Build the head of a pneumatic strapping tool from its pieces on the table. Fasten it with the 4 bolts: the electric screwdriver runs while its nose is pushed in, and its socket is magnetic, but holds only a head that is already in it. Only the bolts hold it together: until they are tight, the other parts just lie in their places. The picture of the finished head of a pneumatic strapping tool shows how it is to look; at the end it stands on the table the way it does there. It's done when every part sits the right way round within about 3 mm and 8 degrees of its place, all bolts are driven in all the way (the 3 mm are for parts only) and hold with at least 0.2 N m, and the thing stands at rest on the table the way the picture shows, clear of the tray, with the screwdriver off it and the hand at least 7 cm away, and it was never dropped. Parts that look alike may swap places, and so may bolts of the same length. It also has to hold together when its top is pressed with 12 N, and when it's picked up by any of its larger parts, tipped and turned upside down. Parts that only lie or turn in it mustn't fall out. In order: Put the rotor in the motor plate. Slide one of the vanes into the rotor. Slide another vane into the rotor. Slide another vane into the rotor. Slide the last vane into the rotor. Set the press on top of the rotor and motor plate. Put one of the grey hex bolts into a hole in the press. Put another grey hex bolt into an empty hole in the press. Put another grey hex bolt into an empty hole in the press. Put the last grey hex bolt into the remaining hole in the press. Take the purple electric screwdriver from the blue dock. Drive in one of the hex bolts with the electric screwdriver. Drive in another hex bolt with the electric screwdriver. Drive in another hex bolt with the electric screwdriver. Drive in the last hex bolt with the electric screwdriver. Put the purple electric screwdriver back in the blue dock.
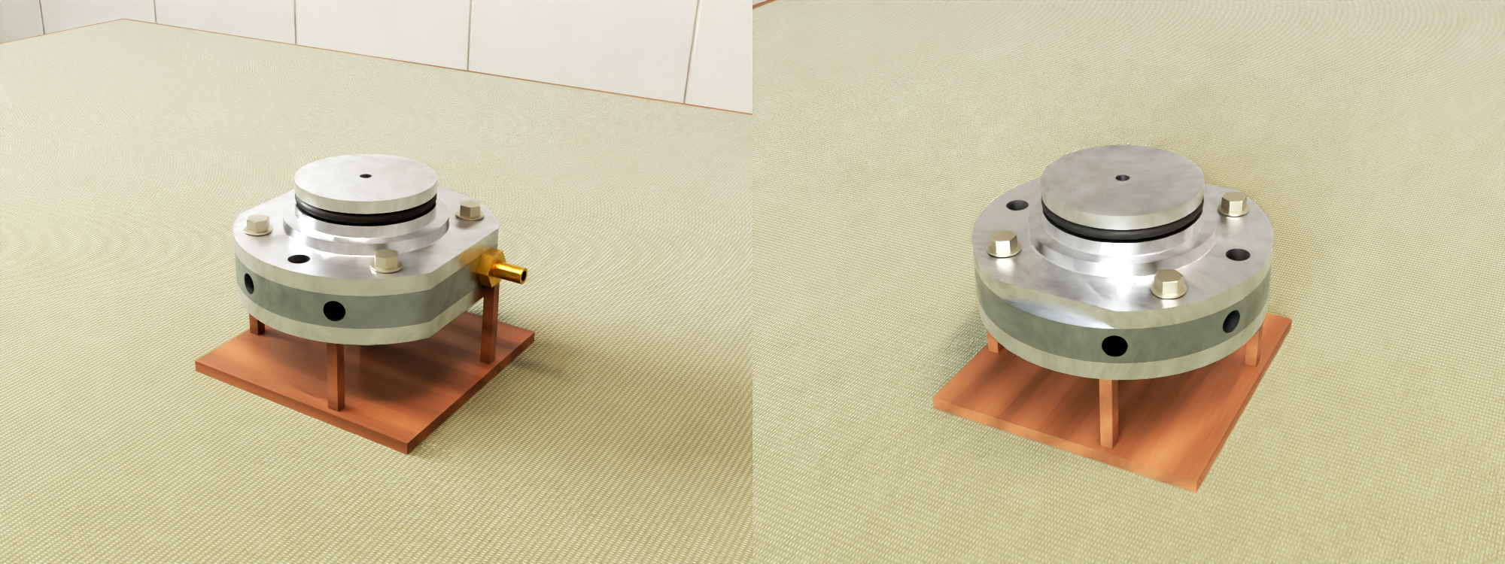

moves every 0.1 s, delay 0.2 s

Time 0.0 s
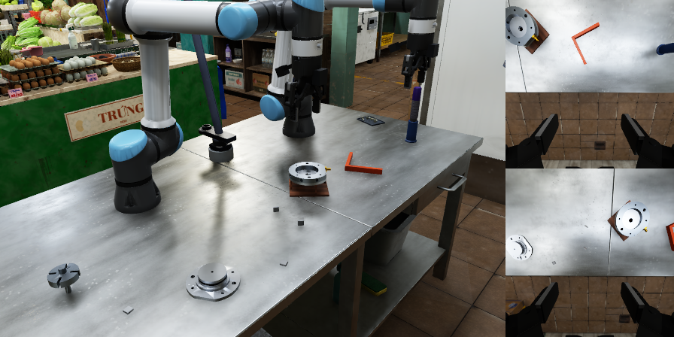C526 R529590505499600500571501570085 L623589567500600500571500570085

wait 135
R495501498
R487504495
R476507490
R467509485
R461510482500500500495
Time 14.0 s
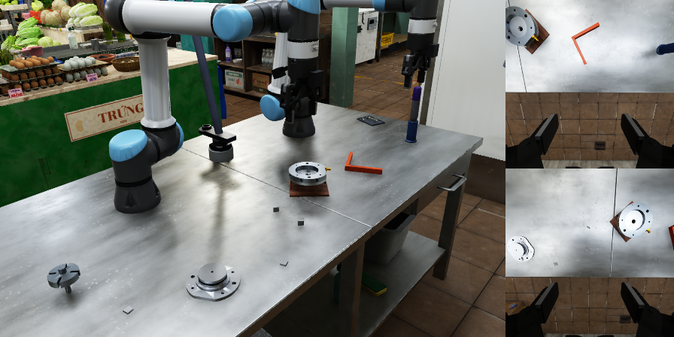C526 R521592501499600500571500570085 L623589567500600500571500570085

R456511480
R453512480500500500493
R452512481
R452511482499500501496
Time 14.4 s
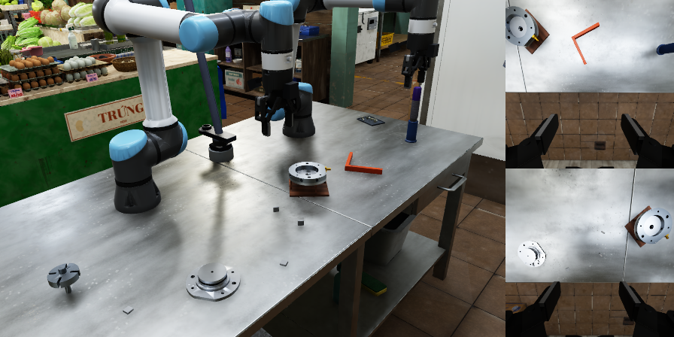C526 R502597492500600501571499570077 L623589567499600500571500570085

R453512483
R453512482499500501496
R454512481
R453512480500500501496
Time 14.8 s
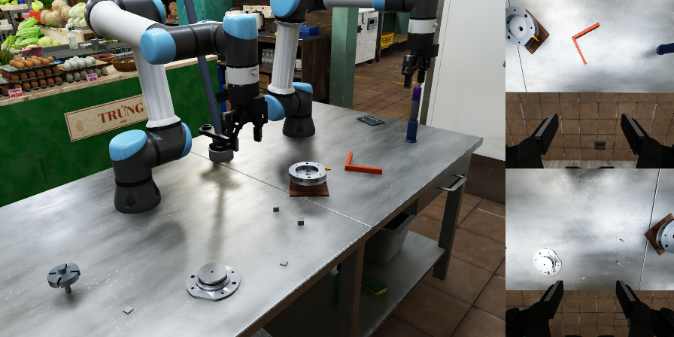C526 R482602484500600501571500570070 L623589567499600500571500570085

R454513479
R454513479500500501496
R453513479
R454512480499500501495
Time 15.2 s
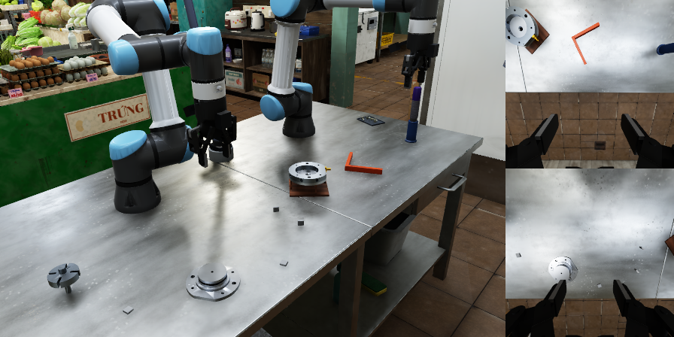C526 R465608476500600502571499570064 L623589567499600500571500570085

R455513481
R453513481499501501496
R453512480
R452512479500500501495
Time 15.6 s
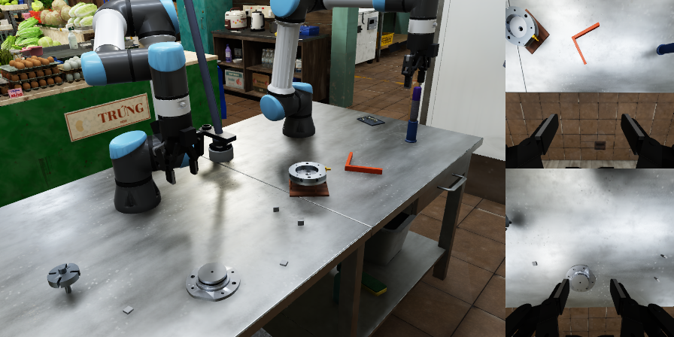C526 R443614466501600501572499570055 L623589567500600500571500570085

R451513479
R452512479499500501496
R454513480
R453513480500500501497
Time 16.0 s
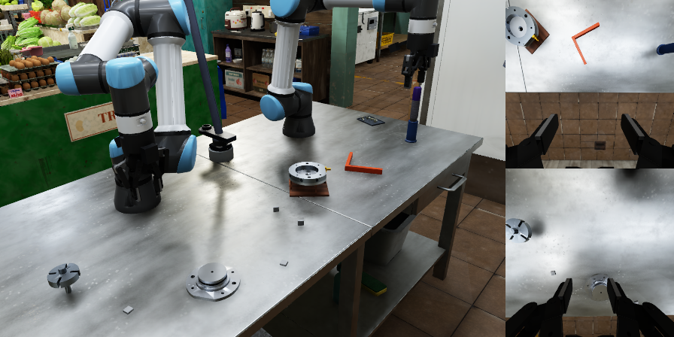C526 R425619458501600501571499570048 L623589567500600500571500570085

R454511480
R453511479500500501496
R454512479
R453513478499500501497
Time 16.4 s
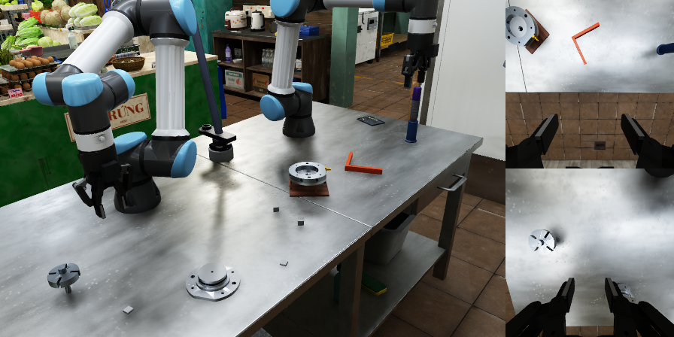C526 R403625448501600502571498570041 L623589567500600500571500570085

R453513478
R456515481
R459518482
R468521486500500501497
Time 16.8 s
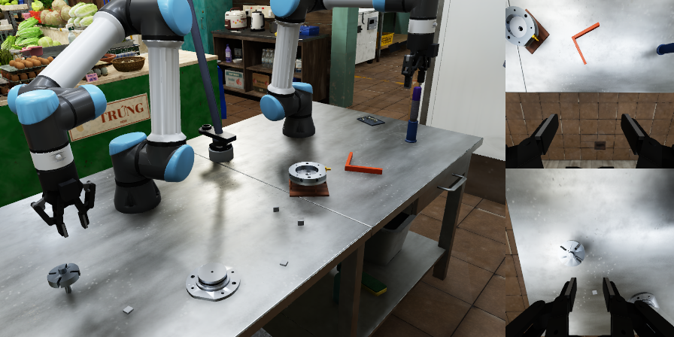C526 R384631439501600501571498570039 L623589567500600500571500570085

R479524491
R490521496
R496515499
R499509500499500501500
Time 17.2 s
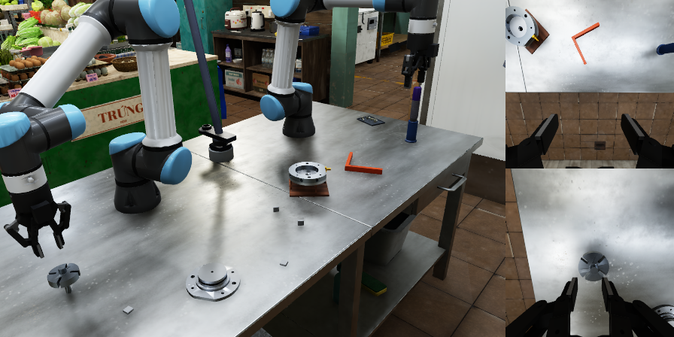C526 R376640436501600502571498570036 L623589567500600500571500570085

R501506499
R501504499
hold
hold
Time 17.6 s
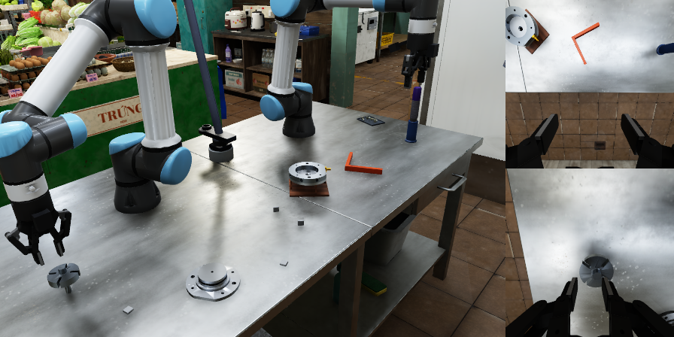C526 R376642435500600501571499570036 L623589567500600500571500570085

R500500500
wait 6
R501501500500502500500
R504506501500508500500
R508511502500513500500
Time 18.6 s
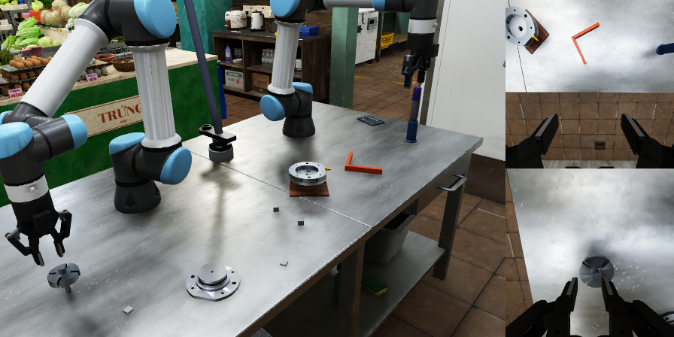C526 R376643435500600501573499568036 L623589567500600500571500570085

R508514503500515500500
R507515502500513500500
R504513501500508500500
R502510501
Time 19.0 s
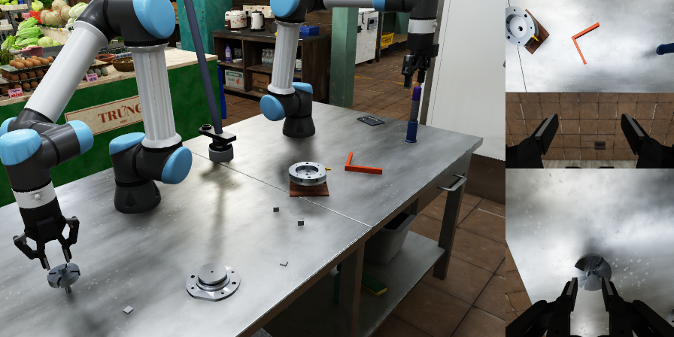C526 R379649436500600501585499553036 L623589567500600500571500570085

R500507501
R500504501
R500502500
hold
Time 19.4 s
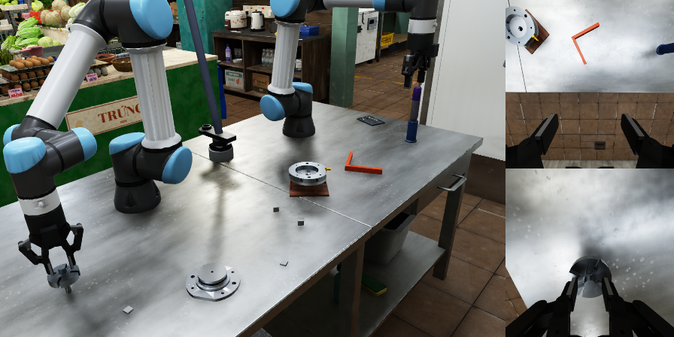C526 R379651437500600501586499551036 L623589567500600500571500570085

hold
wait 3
R500500500500500500464
hold
hold
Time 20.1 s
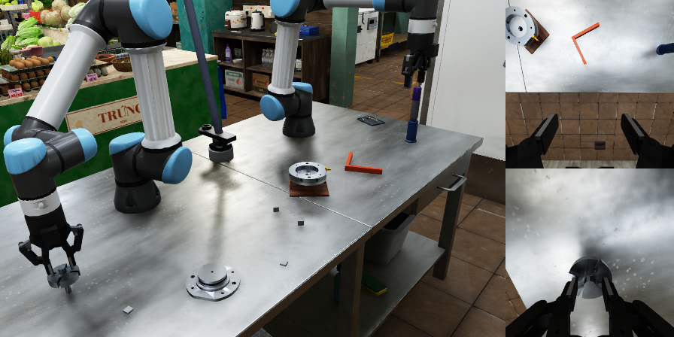C526 R379652437500600501586499551033 L623589567500600500571500570085

hold
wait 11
R501494501 L495504498500501501500
R502485502 L488509494500502503493
R509479506 L479517489500504505500
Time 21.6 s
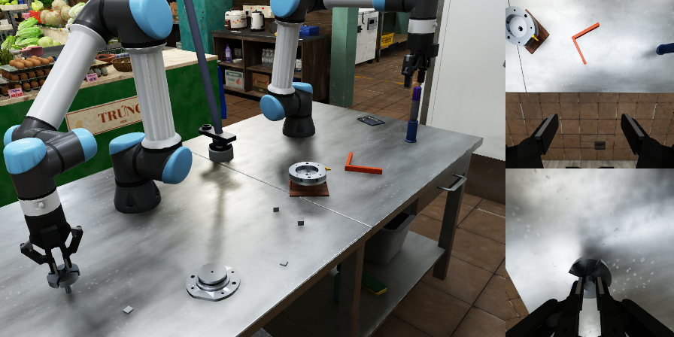C526 R379651437500600501586499551017 L623589567499600500571500570085

R519478512500499500500 L471524485499507508486
R530484520500497500500 L466528484499509510500
R538490526500496500500 L463530483498510512491
R544493531500496500500 L460531481498511514500
